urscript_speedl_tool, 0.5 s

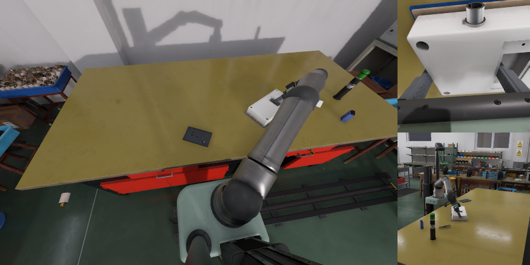R 536 599 676, -26 90 34, -79 0 -61, 100. Base. Camera 644, 0 83 55, 100 0 0

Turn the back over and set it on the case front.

speedl(in_tool([0.000, 0.000, 0.000, 0.01, -0.01, 0.00]), a=5)
rq_move(0)
set_base([0.000, 0.000, 0.000])
